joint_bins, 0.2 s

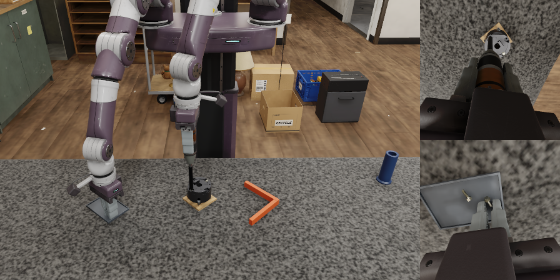R joints 16 91 29 29 0 30 -155, 493 -309 15, 0 0 -100, 65 76 1, 10. L joints -34 57 20 72 -1 31 -63, 449 -69 222, 0 1 -100, -99 13 0, 37. Torso joints 905. Base. Camera 1277 -32 748, -85 2 -53, 2 100 0

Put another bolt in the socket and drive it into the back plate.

128 128 128 128 128 128 128 0 128 129 128 128 128 128 128 74 128 128 128 128
